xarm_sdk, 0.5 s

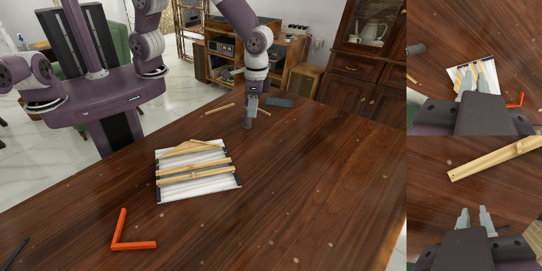R 528 -443 837, 0 1 -100, 63 -77 0, 25. L 446 368 1026, 2 0 -100, 65 -76 1, 15. Base. Camera 876 -83 1423, -67 40 -63, 55 83 -5
right.set_servo_cartesian([528.3, -443.4, 837.0, -179.8, -0.4, 39.3])
right.set_gripper_position(226)
left.set_servo_cartesian([446.3, 368.2, 1026.1, 179.4, -0.9, 40.3])
left.set_gripper_position(134)
base.move(0.0, 0.0, 0.0)

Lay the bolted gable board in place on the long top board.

right.set_servo_cartesian([528.5, -443.7, 836.5, -179.8, -0.4, 39.3])
left.set_servo_cartesian([446.7, 368.0, 1026.1, 179.4, -0.8, 40.3])
base.move(65.8, -93.1, 7.5)
